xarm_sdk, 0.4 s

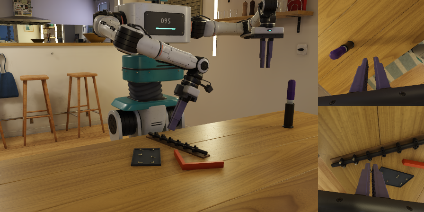R 354 -102 71, -6 -44 -90, 96 -28 7, 6. L 359 400 287, 0 0 -100, -50 -87 0, 15. Base. Camera 1261 -707 379, -84 51 -20, 52 86 0
right.set_servo_cartesian([353.9, -101.9, 71.4, 175.3, 25.8, 71.8])
right.set_gripper_position(41)
left.set_servo_cartesian([358.7, 399.5, 286.6, -179.7, -0.1, -30.0])
left.set_gripper_position(100)
base.move(0.0, 0.0, 0.0)

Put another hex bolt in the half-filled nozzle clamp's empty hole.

right.set_servo_cartesian([349.1, -82.9, 45.5, 177.6, 37.3, 74.5])
right.set_gripper_position(1)
left.set_servo_cartesian([358.8, 399.3, 286.2, -179.8, -0.1, -30.0])
